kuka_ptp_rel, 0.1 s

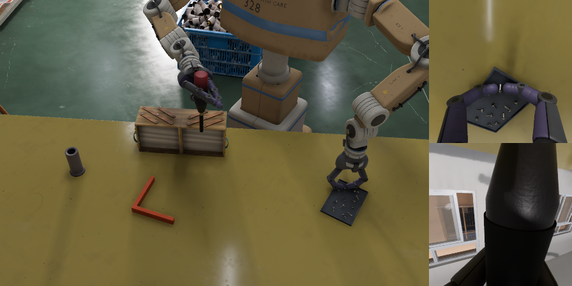R joints 69 8 -73 73 0 -11 -26, 612 105 1116, 64 76 0, -76 64 -1, 0, tips 0 23 143, 0 30 158. L joints 89 60 -123 97 -54 -10 72, 350 446 761, 6 5 -100, -60 80 0, 7, tips 0 12 130, 0 -12 130. Torso joints 494. Base. Camera 1282 576 1781, -60 -39 -70, -56 83 1

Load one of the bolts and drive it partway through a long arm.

R: PTP_REL {A1 0.01, A2 -0.03, A3 0.00, A4 -0.05, A5 -0.01, A6 0.02, A7 0.00}
R: SET_thumb({thumb_x 0.0, thumb_y -1.0, thumb_z 2.0})
L: GRIP(3.7)
L: SET_thumb({thumb_x 0.0, thumb_y -3.8, thumb_z 0.4})
L: SET_index({index_x 0.0, index_y 3.3, index_z -0.1})
